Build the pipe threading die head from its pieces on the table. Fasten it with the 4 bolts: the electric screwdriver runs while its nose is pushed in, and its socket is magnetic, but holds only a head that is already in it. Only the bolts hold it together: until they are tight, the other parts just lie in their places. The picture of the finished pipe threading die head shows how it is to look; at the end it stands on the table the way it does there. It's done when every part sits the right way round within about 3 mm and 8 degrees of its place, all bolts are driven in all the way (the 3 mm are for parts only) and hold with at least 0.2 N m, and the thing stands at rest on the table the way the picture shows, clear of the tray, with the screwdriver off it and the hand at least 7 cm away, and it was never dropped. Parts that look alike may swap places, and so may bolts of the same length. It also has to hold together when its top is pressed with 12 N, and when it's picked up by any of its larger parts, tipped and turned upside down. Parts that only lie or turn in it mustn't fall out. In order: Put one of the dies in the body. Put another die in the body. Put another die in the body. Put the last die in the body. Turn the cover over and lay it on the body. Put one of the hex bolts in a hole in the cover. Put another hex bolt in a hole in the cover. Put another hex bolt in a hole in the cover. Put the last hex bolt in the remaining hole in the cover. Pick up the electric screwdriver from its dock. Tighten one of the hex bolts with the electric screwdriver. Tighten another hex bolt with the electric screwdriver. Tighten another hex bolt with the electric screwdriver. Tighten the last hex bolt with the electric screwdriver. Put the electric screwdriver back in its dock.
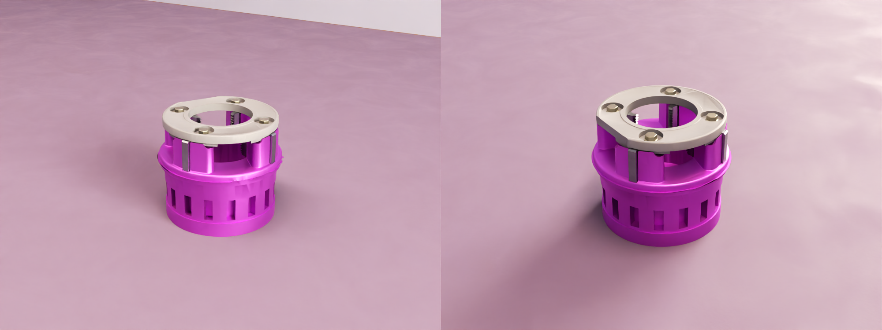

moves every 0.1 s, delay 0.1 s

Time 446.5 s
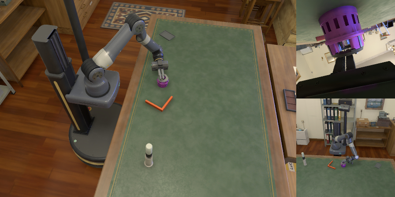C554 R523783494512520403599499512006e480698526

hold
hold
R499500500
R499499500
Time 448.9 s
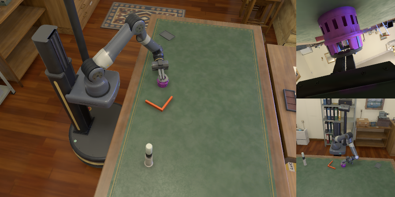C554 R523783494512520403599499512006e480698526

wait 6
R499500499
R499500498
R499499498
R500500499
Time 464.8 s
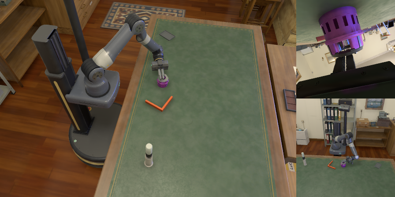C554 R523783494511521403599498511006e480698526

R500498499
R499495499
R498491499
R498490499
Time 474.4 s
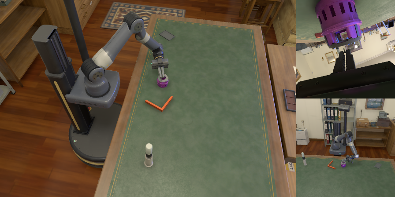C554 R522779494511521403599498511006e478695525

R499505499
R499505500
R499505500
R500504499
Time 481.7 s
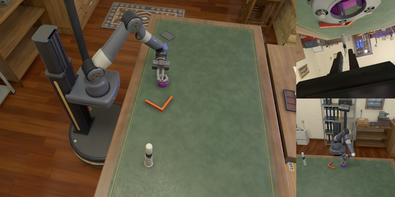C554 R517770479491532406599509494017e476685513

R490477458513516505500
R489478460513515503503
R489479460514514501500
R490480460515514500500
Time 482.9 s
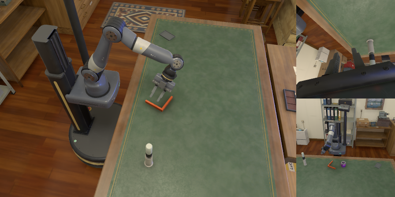C554 R506747425454581463584527453034e459666470

R494491453512506492500
R494492451512505492500
R494494453511503491500
R494497452510502490505
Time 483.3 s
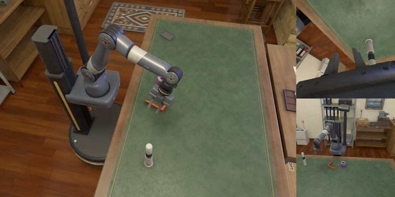C554 R504743404462591484583526451037e456668459

R493499452508501490500
R492500450507500489503
R493500451506498488500
R495501453505497488500
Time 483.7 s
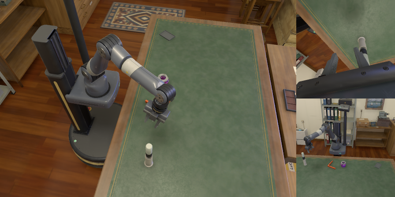C554 R501742383478597496587518453045e455672446

R495501455504497488500
R494501456502496488503
R495501465500496490500
R497500478500497494500
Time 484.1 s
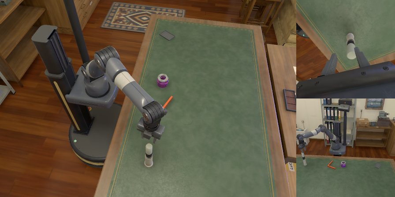C554 R499743363495600500591504459048e453678433

R499499489500499497500
R499500496
hold
hold
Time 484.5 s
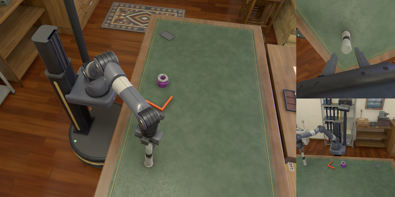C554 R498743359500600500592500460048e452681429

hold
hold
hold
hold
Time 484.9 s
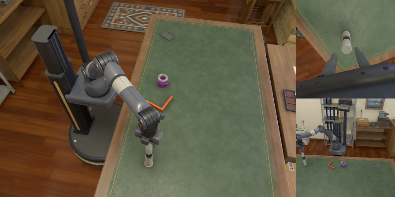C554 R498743359499600500592500460048e452680429

hold
hold
hold
hold
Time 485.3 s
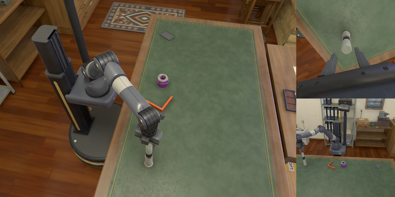C554 R498743359499600500592500460048e452680429

hold
hold
hold
hold
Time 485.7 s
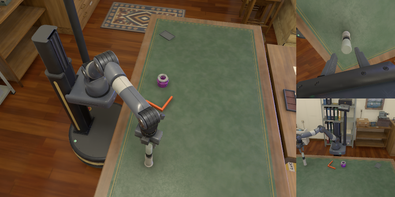C554 R498743359499600500592500460048e452680429

hold
hold
hold
hold
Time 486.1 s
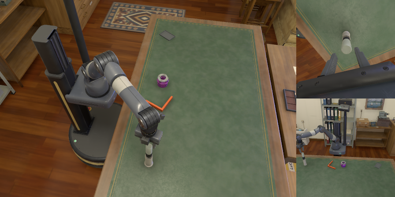C554 R498743359499600500592500460048e452680429

R500500500
R501505500
R501511500
R501519501
R500525501
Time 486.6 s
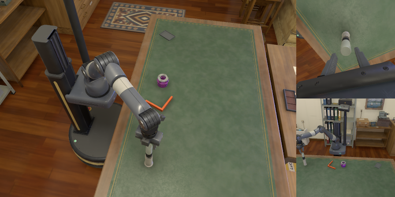C554 R499747358500600500592500460048e452681429

R500527500
R500527500
R499527501
R499524502499499499500
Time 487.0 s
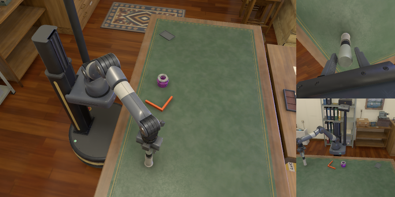C554 R499759358499600500592501460048e453683427

R499520501
R500514501500500500500
R500510500
R500506500
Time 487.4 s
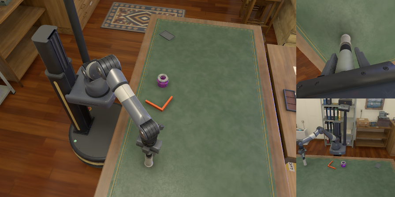C554 R499767359500600500592500461048e454684426

R500502501
hold
hold
hold
hold
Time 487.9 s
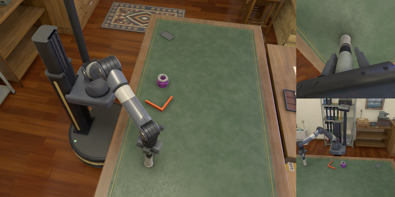C554 R499768359500600500592500461048e454685426

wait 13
R499499500500500500460
R499499500500500500460
R499499501500500500460
R500499501500500500463
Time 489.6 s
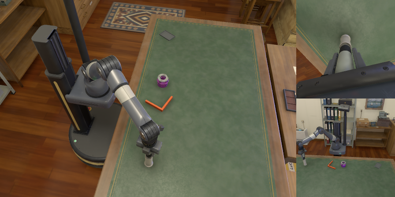C554 R499768359500600500592500461032e454685426

hold
hold
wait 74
R500498501
R500492501
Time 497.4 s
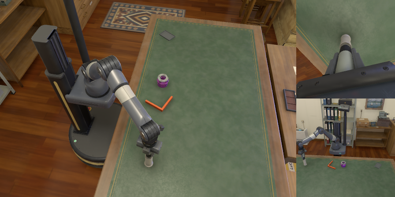C554 R499768359499600500592501461032e454685426

R500484501
R499473500
R499465499
R499460498
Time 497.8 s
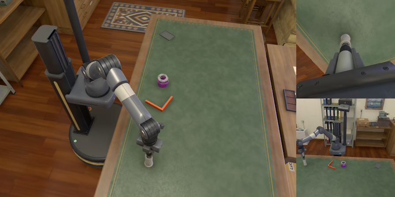C554 R499762359500600500592500461032e453683427

R499461499
R499461500
R500462502
R500469507
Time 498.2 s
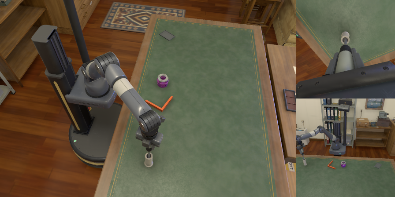C554 R499745358500600500592500461032e452682428

R502478516501498501500
R505489533502495502500
R508499547503493502500
R509502552503492502500
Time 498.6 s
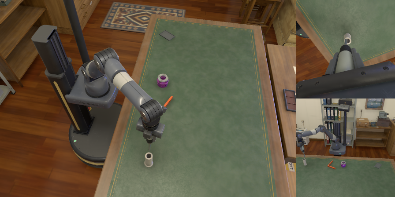C554 R501736365498600501593502464032e452677433

R510502551503492502500
R510502550503491502500
R510502549503491502500
R509502550502490502500
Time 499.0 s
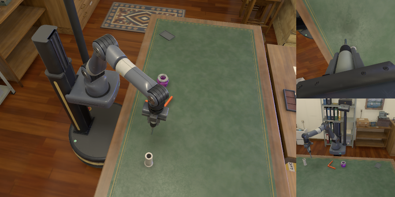C554 R505738388495600505597506476032e451670446

R508503549501490501500
R507503548501490501500
R507502547501489501500
R508500547501488500500
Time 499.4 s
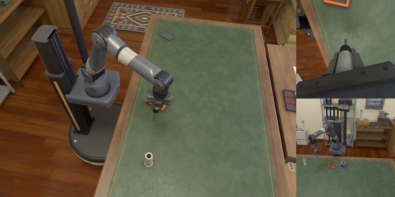C554 R509740409491599506599509491032e449665456

R510499548501488500500
R511501549500488500500
R512504548500488499500
R511504547500488499500
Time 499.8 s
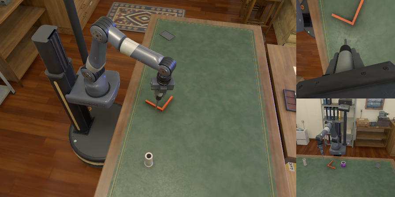C554 R514741430490599504599510510032e447662466

R510503548500487499500
R509503548500487498500
R510503548500487498500
R510503545500487498500
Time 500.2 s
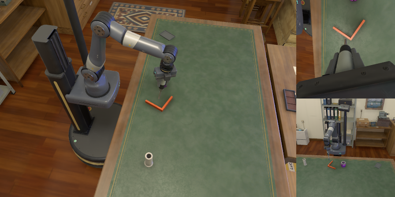C554 R519743451491600501595508529032e446661473

R511504545500487498500
R511504546501487497500
R511503547501487497500
R511501548500487497500
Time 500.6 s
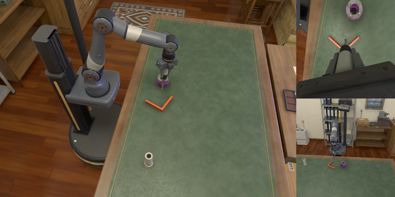C554 R524745472494600500588505547032e447660479

R512500549500487497500
R511502546501489497500
R510506540501491497500
R507510524501494498500
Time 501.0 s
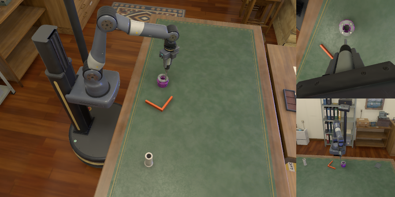C554 R529747493499600499578502563032e450662485

R502511507
R500507499
hold
R499498499500500499500
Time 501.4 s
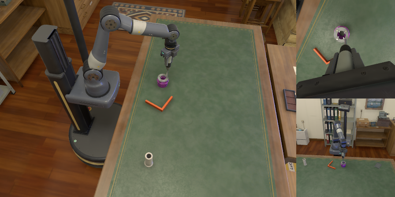C554 R531751499500600499575500567032e453663487

hold
hold
hold
hold
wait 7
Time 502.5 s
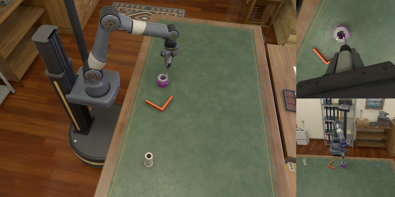C554 R531751499501600499575500567032e452663487

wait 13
R499500499
R499502499
R500502499
R499501499
R499501499
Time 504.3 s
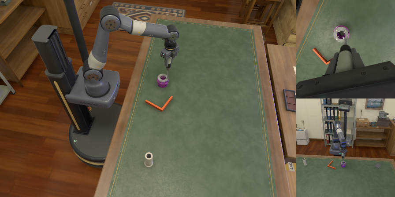C554 R531752499501600499575500567032e453663487

hold
R500500499
R499500499500500500500
hold
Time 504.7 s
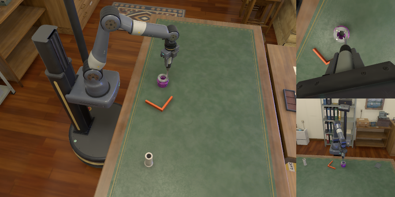C554 R531752499501600500575500567032e453663487

hold
hold
R499499500
hold
hold
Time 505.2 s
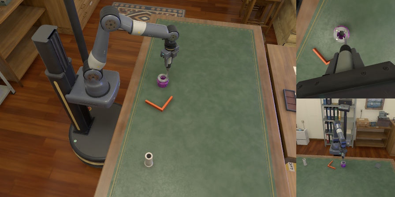C554 R531752499501600500575500567032e453663487

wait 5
R500501499
R500502499
R499503499
R499504499
